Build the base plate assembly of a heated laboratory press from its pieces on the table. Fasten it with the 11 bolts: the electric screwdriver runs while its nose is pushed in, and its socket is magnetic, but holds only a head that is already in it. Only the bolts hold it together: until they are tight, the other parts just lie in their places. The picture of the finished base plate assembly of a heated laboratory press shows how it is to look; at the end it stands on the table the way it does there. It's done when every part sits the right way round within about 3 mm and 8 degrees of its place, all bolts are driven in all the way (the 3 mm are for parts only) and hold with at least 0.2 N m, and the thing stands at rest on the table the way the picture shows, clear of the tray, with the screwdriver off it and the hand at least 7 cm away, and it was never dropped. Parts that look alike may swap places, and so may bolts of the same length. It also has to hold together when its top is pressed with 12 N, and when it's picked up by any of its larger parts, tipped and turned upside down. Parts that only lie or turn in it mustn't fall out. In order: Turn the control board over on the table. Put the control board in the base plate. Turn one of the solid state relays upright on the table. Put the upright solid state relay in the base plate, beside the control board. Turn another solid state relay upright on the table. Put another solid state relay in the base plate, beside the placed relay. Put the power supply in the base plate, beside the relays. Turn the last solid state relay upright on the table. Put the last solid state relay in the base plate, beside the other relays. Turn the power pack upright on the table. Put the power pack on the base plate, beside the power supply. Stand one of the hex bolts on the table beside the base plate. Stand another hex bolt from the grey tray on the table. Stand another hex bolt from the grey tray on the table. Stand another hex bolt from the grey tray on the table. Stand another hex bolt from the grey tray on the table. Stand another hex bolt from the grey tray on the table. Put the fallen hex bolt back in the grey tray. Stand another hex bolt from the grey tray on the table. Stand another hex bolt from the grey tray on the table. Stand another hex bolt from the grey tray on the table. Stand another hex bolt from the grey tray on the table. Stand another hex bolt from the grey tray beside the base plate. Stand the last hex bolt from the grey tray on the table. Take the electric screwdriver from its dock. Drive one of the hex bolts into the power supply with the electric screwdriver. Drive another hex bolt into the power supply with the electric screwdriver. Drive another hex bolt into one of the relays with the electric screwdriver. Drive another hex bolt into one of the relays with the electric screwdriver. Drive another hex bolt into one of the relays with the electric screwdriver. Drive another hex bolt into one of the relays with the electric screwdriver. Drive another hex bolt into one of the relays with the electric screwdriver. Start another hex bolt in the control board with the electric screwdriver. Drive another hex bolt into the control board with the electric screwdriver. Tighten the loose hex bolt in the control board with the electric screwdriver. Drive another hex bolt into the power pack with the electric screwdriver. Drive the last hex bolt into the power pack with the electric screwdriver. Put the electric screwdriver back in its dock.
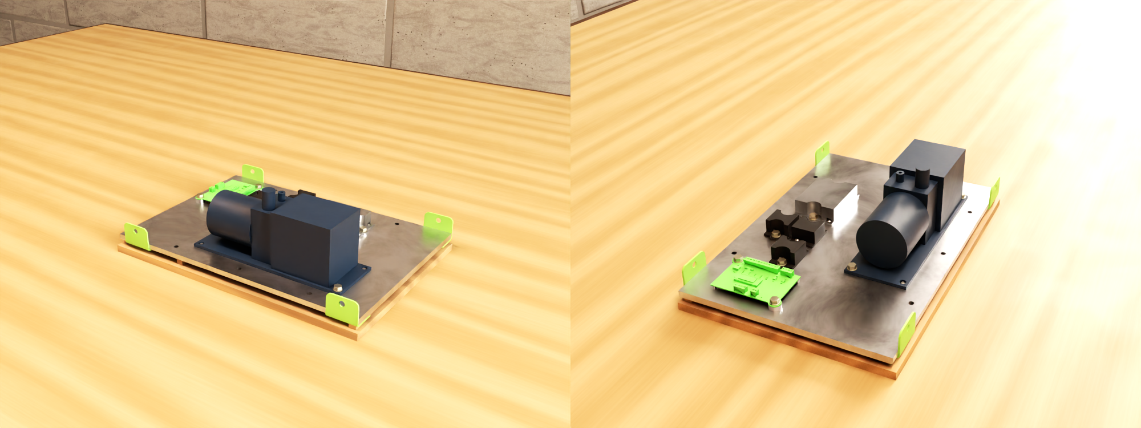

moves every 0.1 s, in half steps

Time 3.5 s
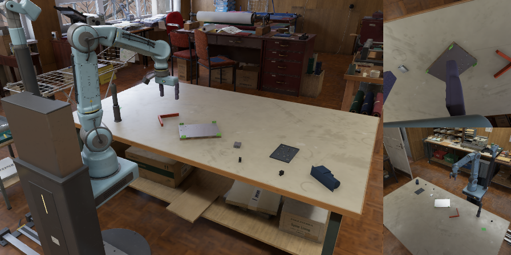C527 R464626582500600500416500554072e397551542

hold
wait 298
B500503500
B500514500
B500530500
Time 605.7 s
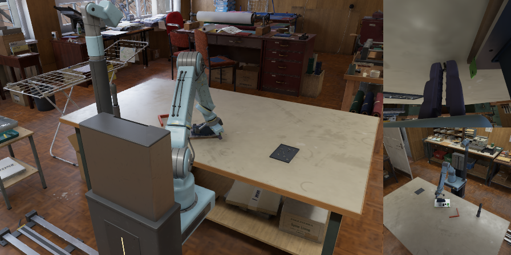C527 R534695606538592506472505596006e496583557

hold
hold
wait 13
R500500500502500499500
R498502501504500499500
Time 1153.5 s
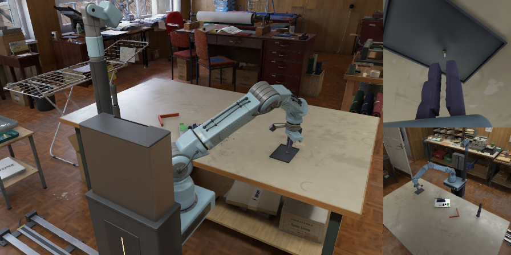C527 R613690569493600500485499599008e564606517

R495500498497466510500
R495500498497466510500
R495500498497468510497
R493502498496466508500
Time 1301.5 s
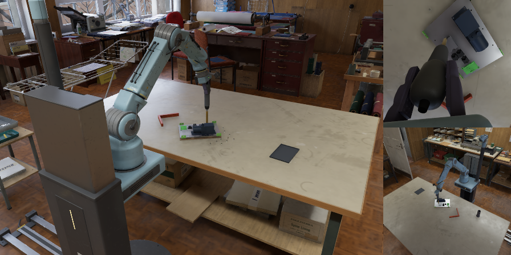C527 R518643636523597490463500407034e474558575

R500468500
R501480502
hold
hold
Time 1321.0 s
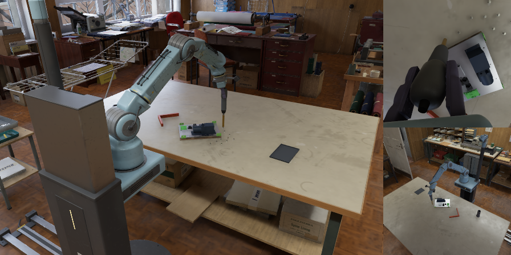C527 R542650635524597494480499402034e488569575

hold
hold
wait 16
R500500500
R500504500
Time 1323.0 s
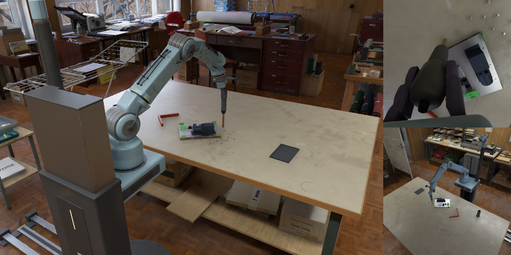C527 R542650634524597494480499402034e488569575

R500504500
hold
hold
hold
hold
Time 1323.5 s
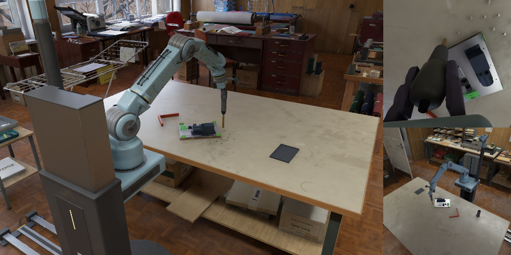C527 R542651634524597494480499402034e488569575

hold
hold
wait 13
R500500500
hold
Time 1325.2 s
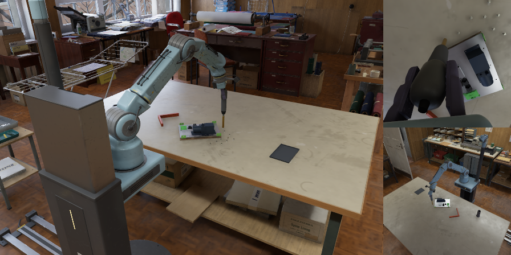C527 R542651634524597494480499402034e488569575

R500500500
hold
hold
hold
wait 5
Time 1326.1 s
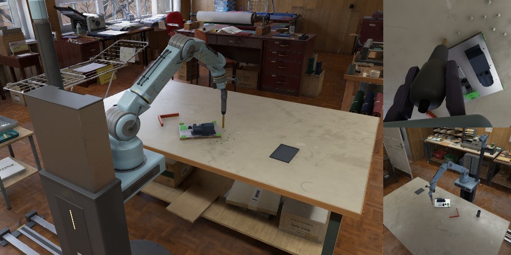C527 R542651634524597494480499402034e488570575

hold
hold
hold
hold
hold
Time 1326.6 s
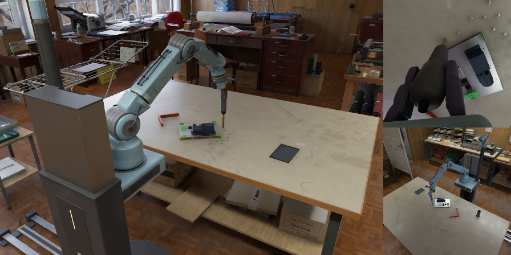C527 R542651634524597494480499402034e488570575

hold
hold
hold
hold
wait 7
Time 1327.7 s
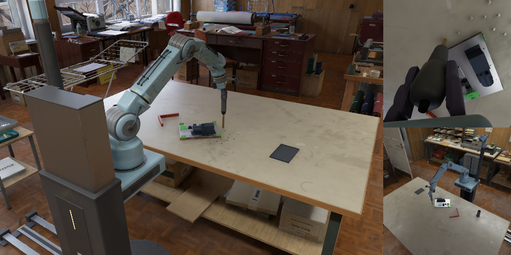C527 R542651634524597494480499402034e488570575

R500496500
R500490500
R496478499
R489464500
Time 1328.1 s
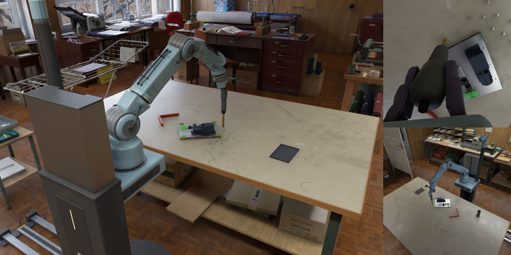C527 R542649634524597494480499402034e488569575

R473454501
R456452501
R437458503
R422472502
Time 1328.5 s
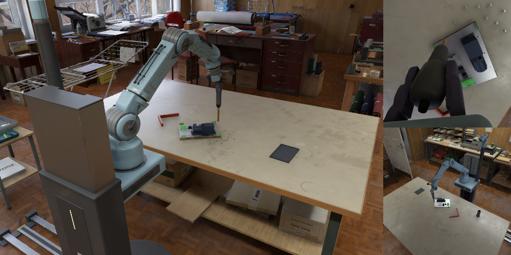C527 R535641635524597494480499402034e481561572

R416488503
R414500503
R424516502
R434528500
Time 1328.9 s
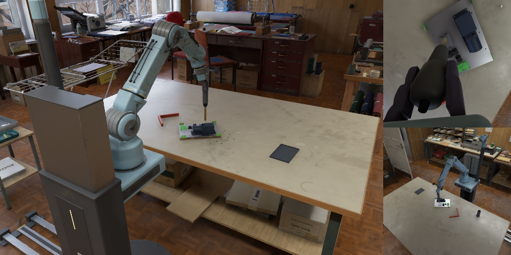C527 R515640635524597494480499402034e472554572

R453530500
R473524501
R487516500
hold
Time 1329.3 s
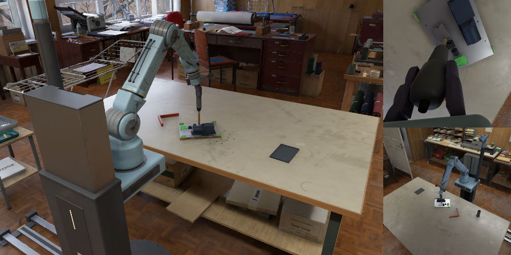C527 R508646635524597494480499402034e470554573

hold
hold
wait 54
R501500502
hold
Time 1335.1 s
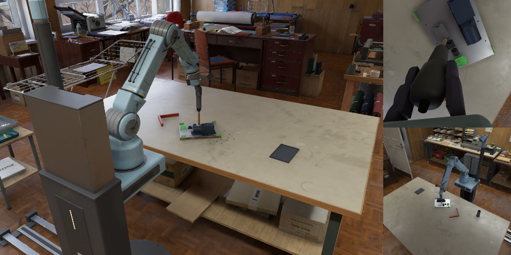C527 R508646636524597494480499402034e470555573

R503502501
hold
hold
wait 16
R498496501
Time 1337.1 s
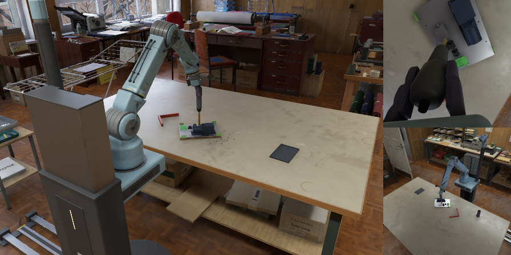C527 R508647636524597494480499402034e470555574

hold
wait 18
R499498498
hold
hold
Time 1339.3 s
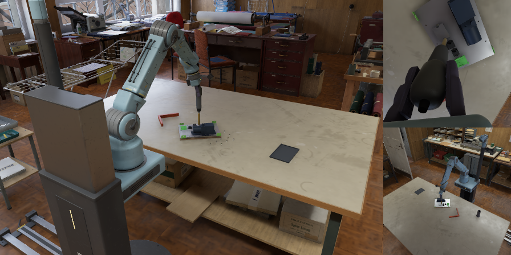C527 R508647636524597494480499402034e470555574

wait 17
R498504501
R498510501e502514499
R500510500
hold
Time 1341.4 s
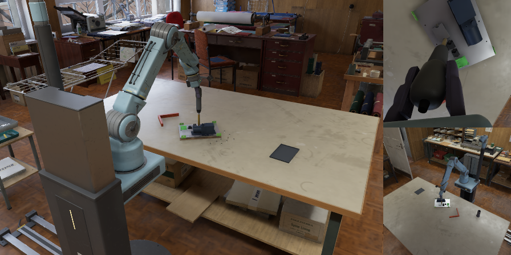C527 R508648636524597494480499402034e470557573

hold
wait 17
R500504500
R500506500
R500506500
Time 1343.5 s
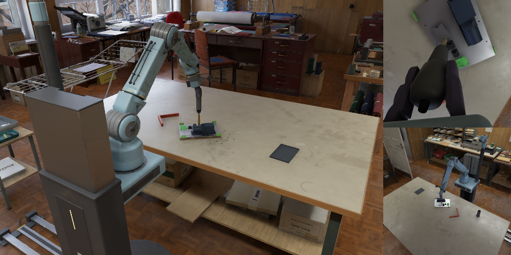C527 R508649636524597494480499402034e471557573

R500506500
R500506500
R500508500
hold
hold
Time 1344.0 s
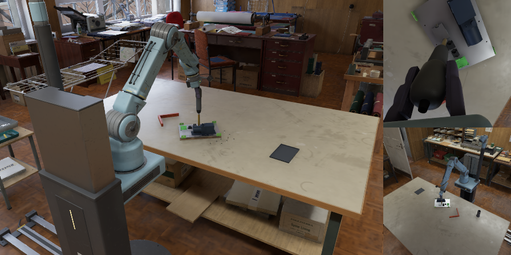C527 R508649635524597494480499402034e471557574

hold
R500508500
hold
hold
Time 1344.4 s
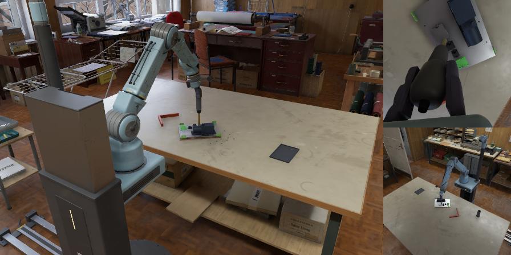C527 R508649635525597494480499402034e470557574

hold
hold
hold
hold
